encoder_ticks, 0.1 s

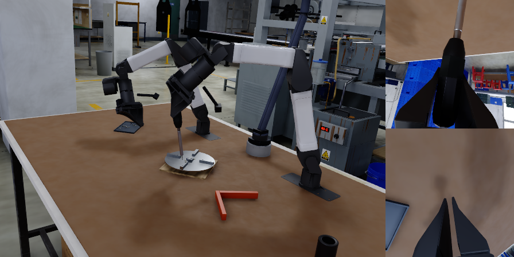R joints -25 23 95 72 65 -26, 345 -371 62, 4 45 -89, 1 89 45, 8. L joints 40 15 74 48 91 1, 419 -2 216, 53 -43 -73, 63 78 0, 29. Camera 1032 922 531, -57 -76 -31, -81 58 6
1766,2309,3125,2869,2786,1753,8,2508,2224,2885,2592,3084,2057,29

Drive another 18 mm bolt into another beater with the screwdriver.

1734,2296,3130,2851,2859,1587,8,2506,2223,2910,2579,3084,2056,18
